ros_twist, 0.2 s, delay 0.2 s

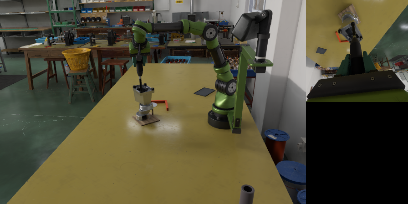R 441 67 350, 18 -54 -82, 94 33 -1, 37. Camera 173 1244 648, 16 -91 -39, -99 -16 -4

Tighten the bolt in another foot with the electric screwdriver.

twist: {linear: {x: -0.030, y: -0.023, z: 0.063}, angular: {x: 0.00, y: 0.00, z: -0.02}}
gripper: {position: 0.000}
